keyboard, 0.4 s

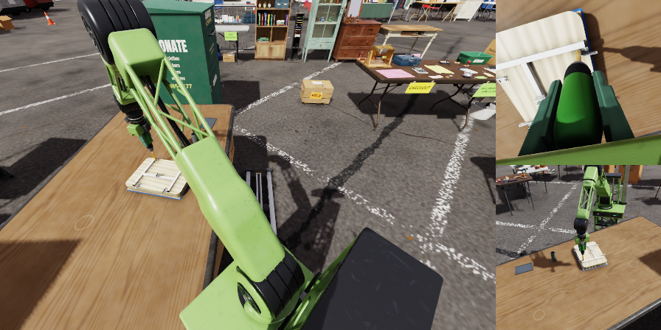R -530 624 787, 0 100 0, 20 0 98, 33. Base. Camera 790, 0 71 71, 100 0 0

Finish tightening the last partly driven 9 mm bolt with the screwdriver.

> f3 x32
